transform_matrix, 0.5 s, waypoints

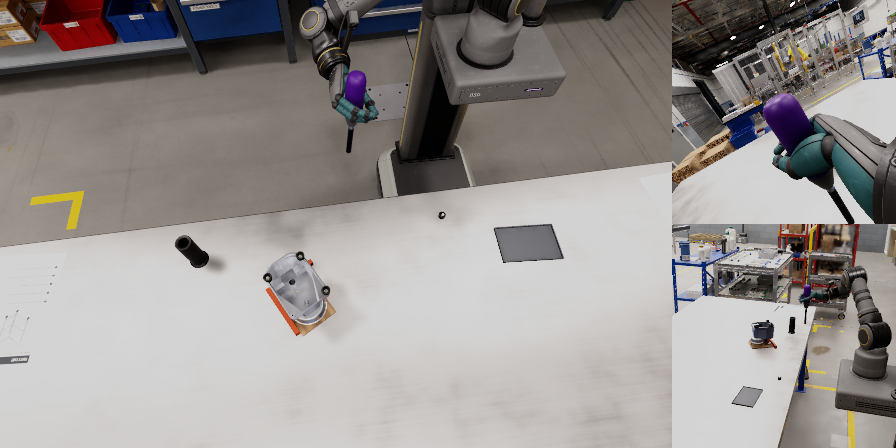R 403 -354 351, 56 77 -30, 81 -59 2, 0, tips 12 37 102, 17 48 103, 3 38 103. Base. Camera 897 -442 870, -46 0 -89, 8 100 -4
matrix: 0.164 0.810 0.563 0.403 0.255 -0.586 0.769 -0.354 0.953 0.017 -0.303 0.351; gripper: 0.000; thumb: 0.012 0.037 0.102; index: 0.017 0.048 0.103; middle: 0.003 0.038 0.103
base: 0.000 0.000 0.000

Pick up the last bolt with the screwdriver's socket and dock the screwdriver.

matrix: 0.008 0.999 0.045 0.408 0.290 -0.045 0.956 -0.186 0.957 0.005 -0.290 0.352; thumb: 0.011 0.041 0.101; index: 0.017 0.047 0.103; middle: 0.003 0.036 0.102
